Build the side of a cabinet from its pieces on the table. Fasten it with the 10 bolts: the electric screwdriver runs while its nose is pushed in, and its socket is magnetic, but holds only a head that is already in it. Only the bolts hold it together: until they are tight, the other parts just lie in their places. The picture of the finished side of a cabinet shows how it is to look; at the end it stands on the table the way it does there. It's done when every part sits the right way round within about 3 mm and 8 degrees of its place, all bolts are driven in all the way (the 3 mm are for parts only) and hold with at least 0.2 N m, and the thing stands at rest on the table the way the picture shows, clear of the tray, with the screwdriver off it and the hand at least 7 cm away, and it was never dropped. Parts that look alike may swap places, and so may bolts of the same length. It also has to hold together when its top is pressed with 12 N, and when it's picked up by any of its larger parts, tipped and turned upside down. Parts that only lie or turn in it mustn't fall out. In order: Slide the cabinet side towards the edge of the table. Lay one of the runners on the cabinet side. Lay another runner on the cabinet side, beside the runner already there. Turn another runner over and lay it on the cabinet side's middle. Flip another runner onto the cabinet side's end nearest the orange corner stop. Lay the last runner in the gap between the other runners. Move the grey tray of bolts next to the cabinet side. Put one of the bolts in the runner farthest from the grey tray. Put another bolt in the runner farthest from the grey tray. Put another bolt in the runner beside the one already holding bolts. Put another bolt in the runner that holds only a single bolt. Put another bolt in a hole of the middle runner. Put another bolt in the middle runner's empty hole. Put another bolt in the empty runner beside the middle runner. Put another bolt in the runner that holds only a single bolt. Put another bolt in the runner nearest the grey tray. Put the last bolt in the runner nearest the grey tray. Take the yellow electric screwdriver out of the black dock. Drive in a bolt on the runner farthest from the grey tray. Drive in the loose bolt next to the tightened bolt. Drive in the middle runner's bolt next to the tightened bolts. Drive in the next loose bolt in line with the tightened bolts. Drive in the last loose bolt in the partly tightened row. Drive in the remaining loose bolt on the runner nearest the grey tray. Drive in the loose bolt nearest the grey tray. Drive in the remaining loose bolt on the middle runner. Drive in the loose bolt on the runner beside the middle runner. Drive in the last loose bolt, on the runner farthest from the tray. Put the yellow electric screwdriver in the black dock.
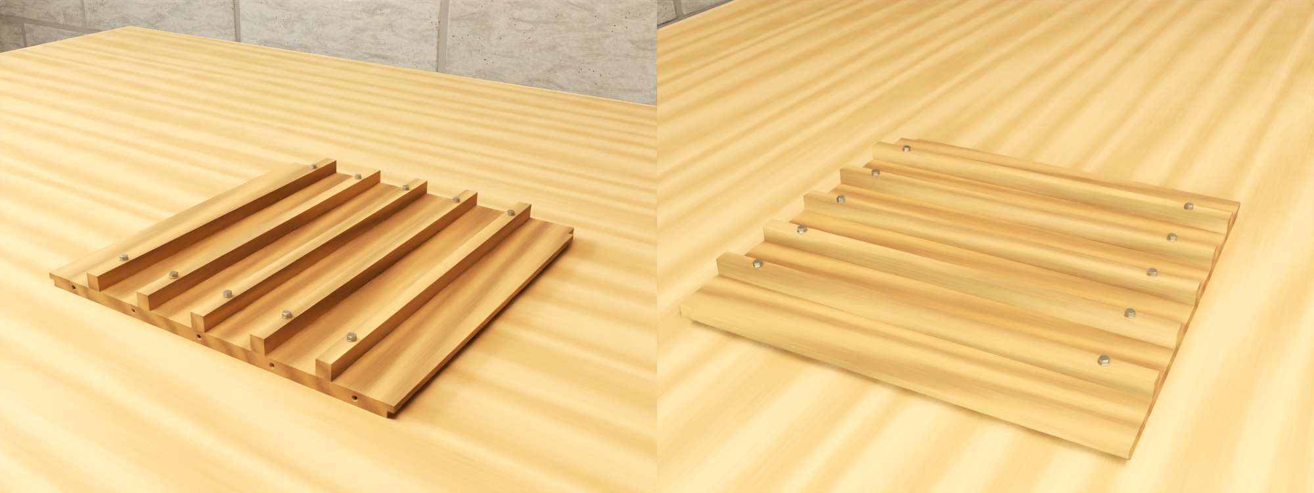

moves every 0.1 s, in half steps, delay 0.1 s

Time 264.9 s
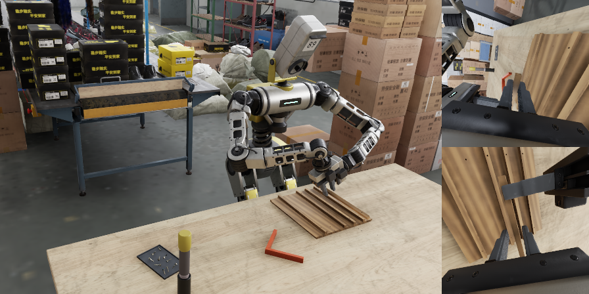C523 R617696608537591521579458544027e527662606 L607696624421542456536591521012e687665710

hold
R500500500500500500473
hold
hold
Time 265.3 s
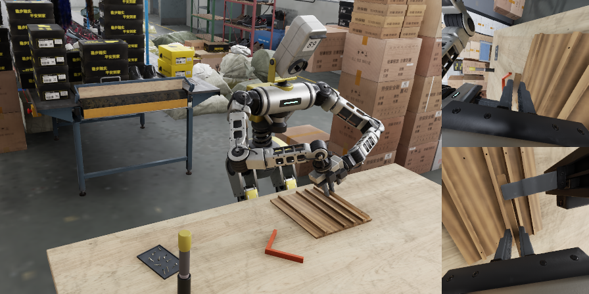C523 R617697608537591521579458544010e527663607 L607696624421542456536591521012e687665710

hold
L501500501500500500516
hold
hold
hold
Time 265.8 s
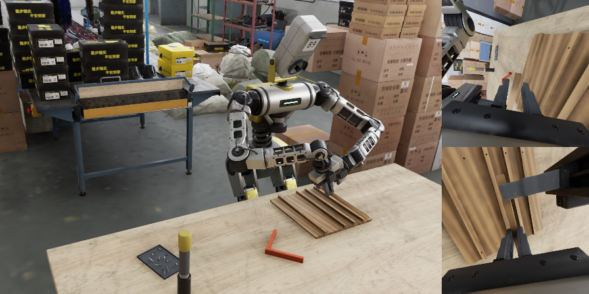C523 R617697608537591521579458544009e527663606 L607696624421542456536591521028e687665710

L501498501
L511494506
R500500500 L524486513500500500510
R497502503499500501500 L539474523
R489506508497500506500 L553464532501500501518
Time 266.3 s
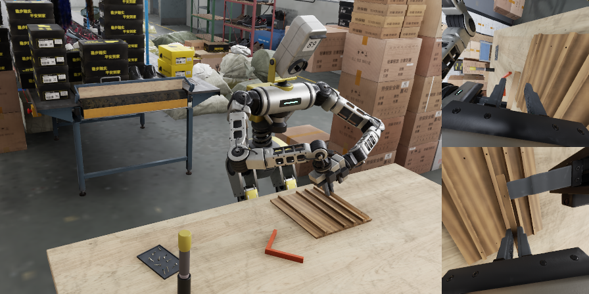C523 R617697608537591521579458544009e527663606 L610694625421542456536591521038e688664713

R474512522493500513500 L560458539506496503500
R457520536490500521500e486490497 L567460541514490503504e526452561
R440530547484500529500 L574470543524480505500
R432538551481500535500 L580480543531472506500
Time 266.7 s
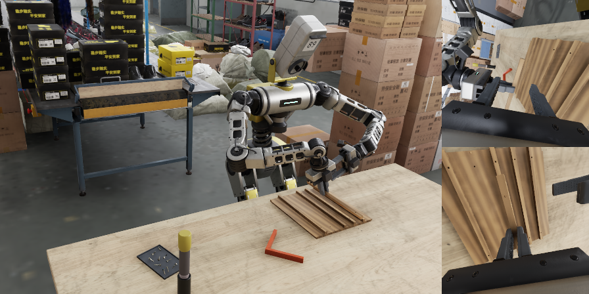C523 R611700612528595516583468546009e525662606 L623686634422543455534590527060e693657725

R435546551482500534500 L578490544538468508500
R450548543485500528500 L578492544542468509500
R467548529490500521500 L583496546542466509500
R484546515495500513500 L584502547541466508500
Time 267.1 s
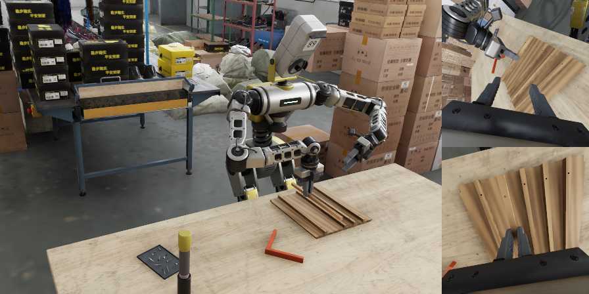C523 R598709623505600503587494549009e525664607 L641683643430552451519580557060e696646740

R494542506498500504500 L581510547541466508500
R499534501 L580514546541466508500
R500522500 L575518544538468508500
R501512499 L564518538532474508500
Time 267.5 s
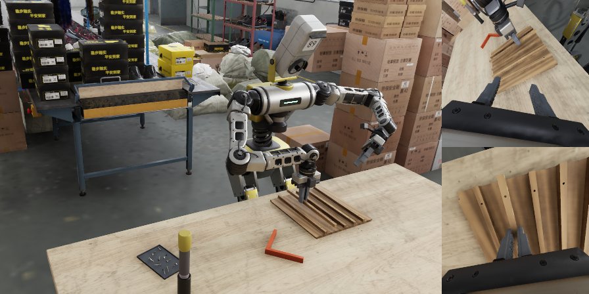C523 R596719625499600500587500549009e526667609 L661685655441565452493555583060e694637753

L543514528524482505500
L524508516514490503500
L510502507506496500500
hold
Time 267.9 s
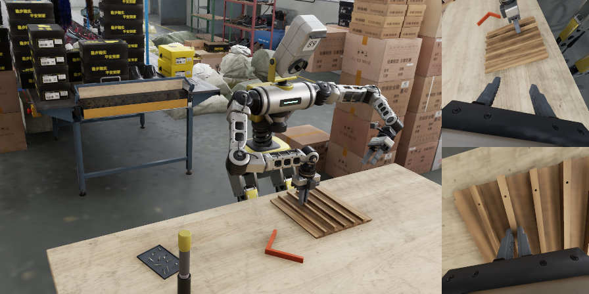C523 R596720625500600500587500549009e526668609 L669687660444570456481541589060e693636755

hold
hold
hold
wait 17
R501504499
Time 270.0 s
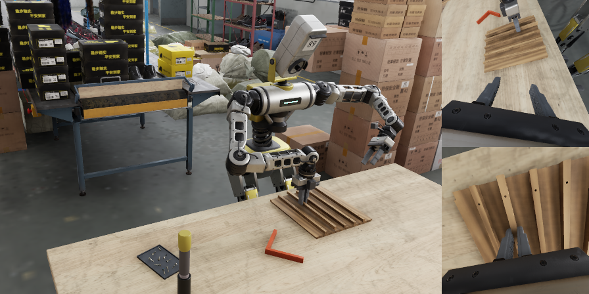C523 R596720625500600500587500549009e526668609 L669687660444570456481541589060e693636755

R503506497
R501506499
R500506500
R500508500
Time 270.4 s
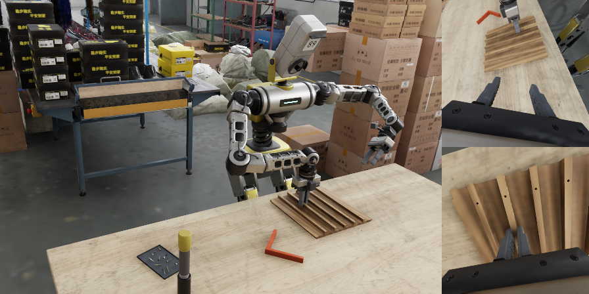C523 R596721624500600500587500549009e526668609 L669687660444570456481541589060e693636755

R500508500
R501506499500498500500
hold
R501506499501500501500
R501506501
hold
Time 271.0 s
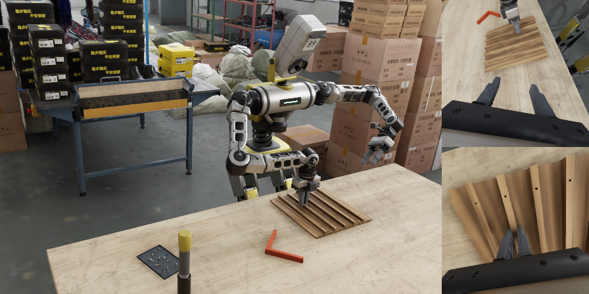C523 R596722624500600500587500549009e526668610 L669687660444570456481541589060e693636755

R500504503
R499506501
R497506500
hold
R499506499
hold
R500506500
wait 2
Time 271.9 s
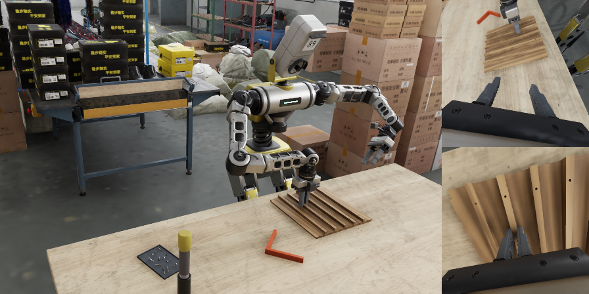C523 R596722624500600500587500549009e526668610 L669687660444570456481541589060e693636755

hold
hold
Re498552532
hold
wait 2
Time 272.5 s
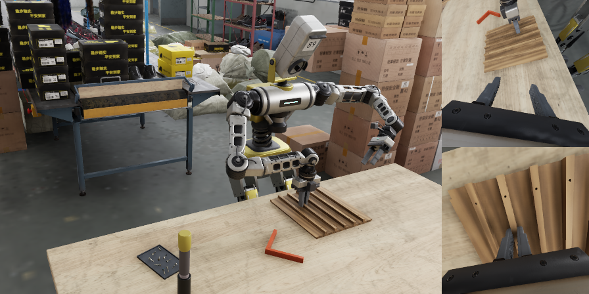C523 R596722624500600500587500549009e526675614 L669687660444570456481541589060e693636755

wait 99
R500506500500500500514
R500506500500500500511
hold
hold
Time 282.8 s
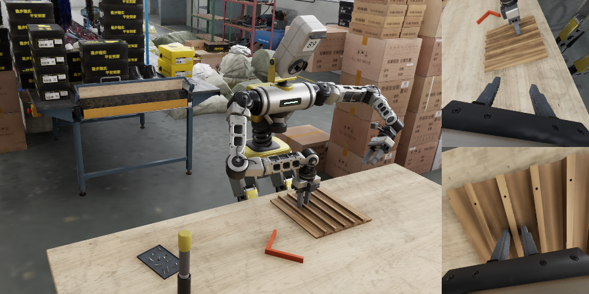C523 R596722624500600500587500549020e525675614 L669687660444570456481541589060e693636755

R500498500
R500492500
R500480500
R499460501
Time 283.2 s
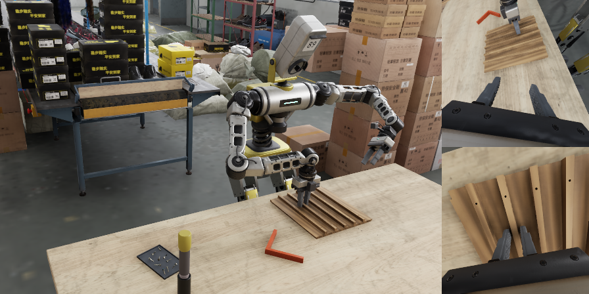C523 R596721624500600500587500549020e526675614 L669687660444570456481541589060e693636755

R494444500499500499500
R485436490499500493500e476458475
R472434480497500486500
R454434469495500480500
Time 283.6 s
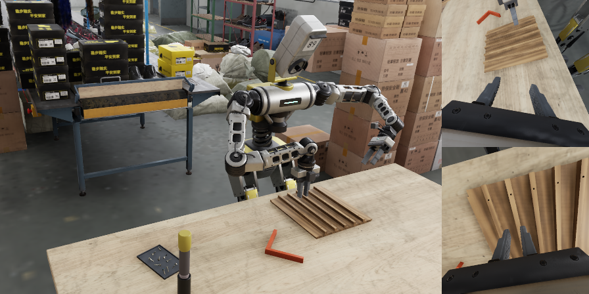C523 R594708623504600499587497549020e524670610 L669687660444570456481541589060e693636755

R439436462493500476500e391456499
R429440460493500473500 L500500500
R426446463492500472500
R429454466492500474500
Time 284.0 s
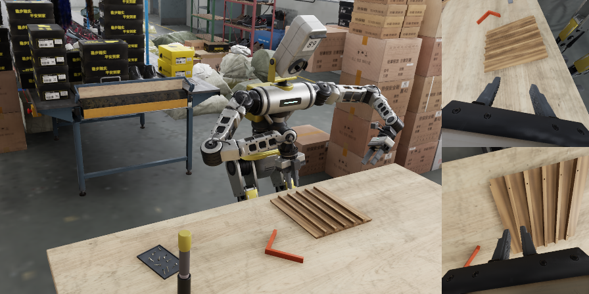C523 R580695615523597494585483549020e501659610 L669687660444570456481541589060e693636755

R440464469493500479500
R460476475497500486500
R476484484499500493500
R489492491499500496500
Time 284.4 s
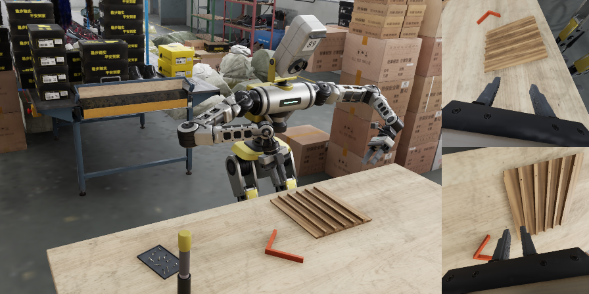C523 R569687609537593490582473550020e478647620 L669687660444570456481541589060e693636755

hold
hold
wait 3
B500500499
R496500498500502500500 L499500496 B497500492
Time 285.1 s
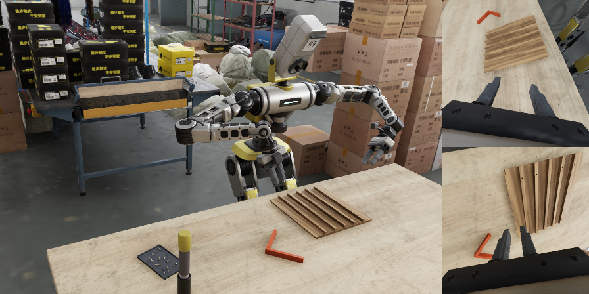C523 R568687608538592490582472551020e476644622 L669687660444570456481541589060e693636755

R486500500500504500500 L493500487500502500500 B493500482
R474500502500506500500 L486498477500506500500 B489500470
R467500504500508500500 L482500473500508500500e509510463 B486501460
R466500505500510500500 L479500470500510500500 B483501450
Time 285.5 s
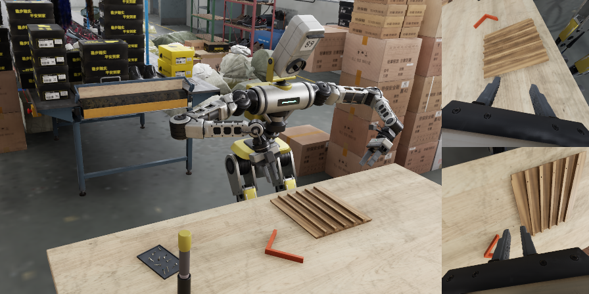C523 R558687611537592487585472544020e467642631 L663687655441570460487541590060e695638748

R467500506500510500500 L478500471500510500500 B479501442
R470500506500508500500 L476500475500508500500 B477501435
R474500508500506500500 L479498481499506499500 B475502429
R479500507500506500500 L485500484499506499500 B474502425
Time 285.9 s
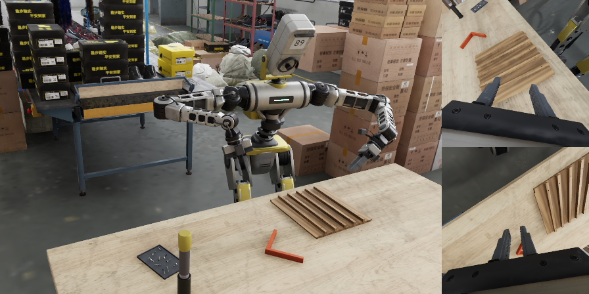C523 R530687624532592478594472522020e447633666 L643687642433570476510541591060e695641725

R484500507 L486500488500504500500 B473502424
R489500505500502500500 L489500494500502500500 B473502424
R496500504500502500500 L494500497 B473502424
R501500501 L500500500 B474502427
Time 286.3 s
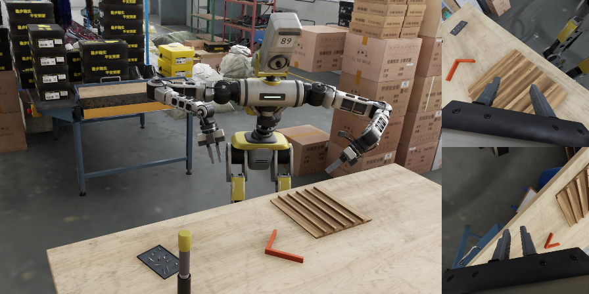C523 R500687652525592470596472494020e433627722 L613687636429570496536541584060e686642698

R504500496 L506500503500498500500 B476501432
R509500492500496500500 L513500505500496500500 B479501439
R513500488500494500500 L520500506500496500500 B481501446
R517500483501494501500 L525502506500494500500 B484501455
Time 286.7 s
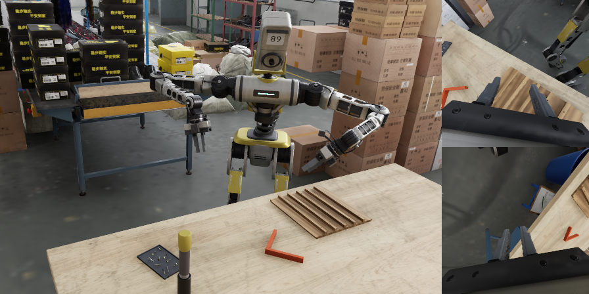C523 R488687673519592466593472477020e432629748 L596687638429570508549541577060e680642689

R519500479501494501500 L530502508500492500500 B488500465
R520500475500492500500 L532500508500492500500 B492500476
R523500472500490500500 L535500508500492500500 B496500488
R525500474500490500500 L537500506500492500500 B501500494
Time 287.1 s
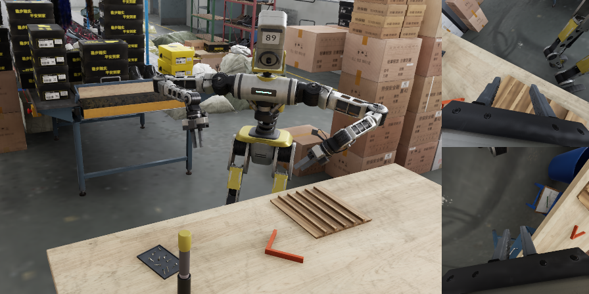C523 R485687683517592465592472472020e433637761 L591687642430570512554541573060e678639687

R519500482 L527500505501494501500 B508500490
R502502496 L504500502 B516500478
R487502510500504500500 L482502495500504500500 B524499466
R481502521500508500500 L466502491500508500500 B531499456
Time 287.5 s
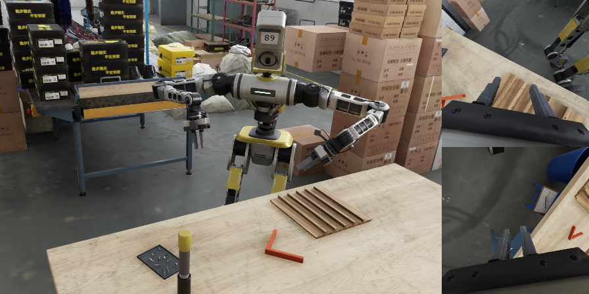C523 R485687680517592465592472472020e433643757 L591687639429570512553541574060e678637684

R481500526500510500500 L465500489501510499500 B538498447
R485500525500508500500 L469500494501510499500 B543497438
R485502522501508499500 L469500497499508499500 B548497432
R490502521501506499500 L473500498499506499500 B551497427
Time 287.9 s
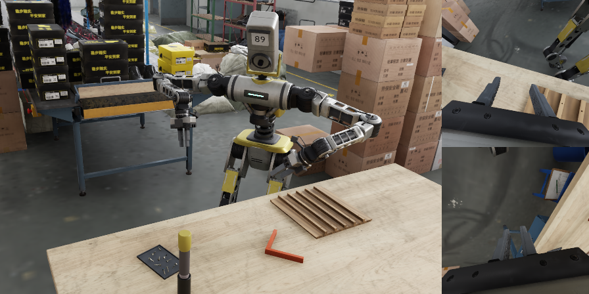C523 R466687684509592462584473453020e432635770 L561687620434570528569541560060e655641646

R494500517500506500500 L480500500500504500500e485500487 B553496424
R495500513 L486500503500504500500 B554496423
B553496425
B551497427
